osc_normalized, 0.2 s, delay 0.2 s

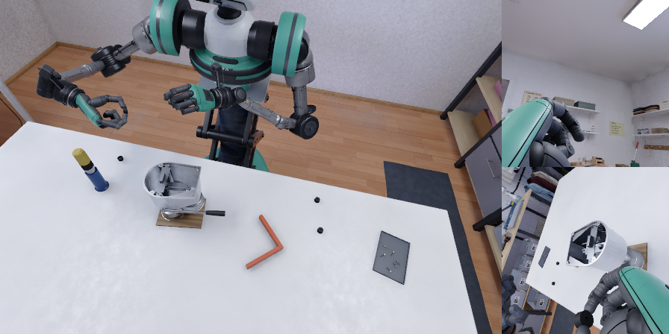R 399 -214 292, -52 84 -13, 78 41 -47, 6, tips 17 32 107, 18 61 108, 6 45 63, -10 43 56, -22 42 51. L 390 -92 347, 48 -85 -20, -56 -12 -82, 17, tips 17 -24 106, 17 -69 108, 6 -44 74, -10 -40 66, -21 -39 59. Base. Camera 925 245 851, -60 -9 -80, -22 97 5

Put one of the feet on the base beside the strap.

[-0.005, 0.106, 0.081, 0.083, 0.082, -0.034, 1.00, 0.000, 0.000, 0.000, 0.000, 0.000, 0.000, 0.000, 0.000, 0.000, 0.000, 0.000, 0.000, 0.000, 0.000, 0.000, 0.030, -0.097, -0.011, -0.012, -0.023, -0.004, 0.65, 0.000, 0.000, 0.000, 0.000, 0.000, 0.000, 0.000, 0.000, 0.000, 0.000, 0.000, 0.000, 0.000, 0.000, 0.000, 0.000, 0.000, 0.000]
